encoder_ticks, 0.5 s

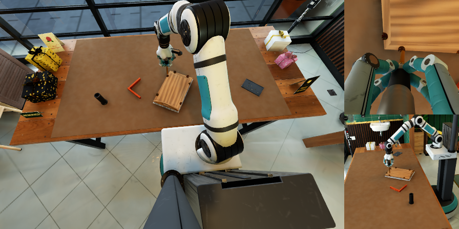R joints -16 40 86 -4 51 -81, 660 157 165, 5 -4 -100, -16 99 -5, 20, tips 0 -22 144, 17 -7 141, 10 12 141, -11 13 142, -19 -7 143. Torso joints 675. Base. Camera 1 183 836, 38 -4 -93, -10 -100 0
1867,2506,3028,2002,2631,1127,20,0,-22,144,17,-7,141,10,12,141,-11,13,142,-19,-7,143,675,0,0,2048

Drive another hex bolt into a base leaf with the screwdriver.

1865,2521,3015,2006,2633,1124,5,-1,-3,133,-6,-1,125,-1,-4,128,2,-6,126,8,-2,123,675,0,0,2048
